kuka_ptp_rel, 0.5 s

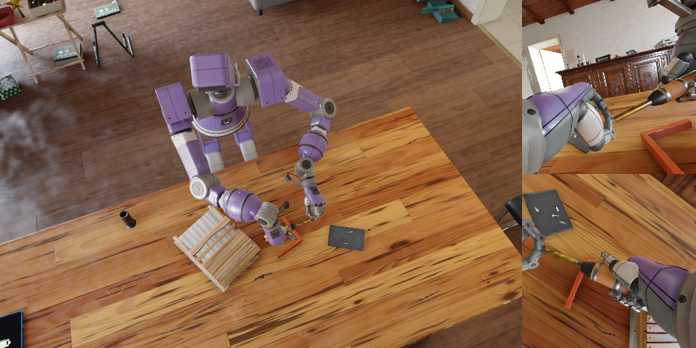R joints 82 1 -48 63 41 -97 41, 538 36 839, -55 7 -83, 83 7 -55, 0, tips 66 96 79, 21 31 75, 5 28 62, -11 27 54. L joints 37 49 -40 113 -27 -39 102, 546 191 839, 59 -31 -75, -81 -27 -53, 0, tips 18 -40 106, 20 -51 108, 7 -45 62, -10 -43 56. Torso joints 418. Base. Camera 1222 -160 2397, -52 12 -84, 34 94 -7

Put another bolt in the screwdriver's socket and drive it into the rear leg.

L: PTP_REL {A1 0.34, A2 -0.37, A3 -0.22, A4 0.09, A5 0.25, A6 -0.40, A7 -0.47}
L: GRIP(0.3)
L: SET_index({index_x 0.7, index_y 1.0, index_z 0.1})
